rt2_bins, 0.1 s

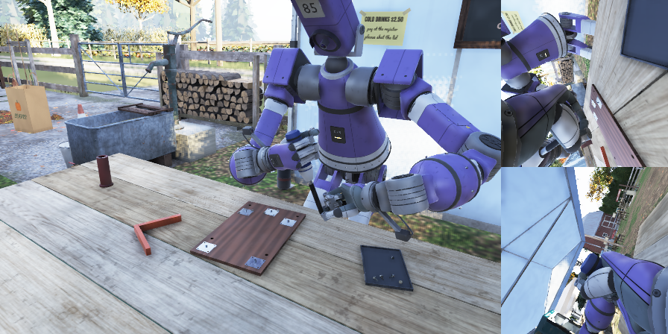R 477 132 291, -56 73 40, 81 57 9, 0, tips 35 64 102, 20 38 68, 6 37 67, -9 34 61. L 489 138 101, 37 -80 -46, 92 38 9, 0, tips 19 -41 105, 19 -53 106, 7 -45 63, -10 -43 56. Base. Camera 1186 430 498, -77 -54 -35, -58 82 0

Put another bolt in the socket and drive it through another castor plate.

0 128 128 128 128 128 128 255 128 128 128 128 128 128 128 128 128 128 128 128 128 128 128 128 128 128 255 128 128 128 128 128 128 128 128 128 128 128 128 128 128 128
